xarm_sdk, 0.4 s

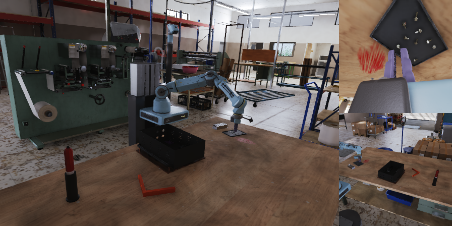R 675 137 41, 0 0 -100, -62 79 0, 10. Base. Camera 1346 -1223 559, -67 69 -28, 71 71 4
arm.set_servo_cartesian([674.6, 137.0, 41.4, -179.9, -0.3, -141.9])
arm.set_gripper_position(118)
base.move(0.0, 0.0, 0.0)

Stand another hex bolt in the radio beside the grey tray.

arm.set_servo_cartesian([674.6, 137.0, 21.4, -179.9, -0.3, -141.1])
base.move(0.0, -0.2, 0.0)
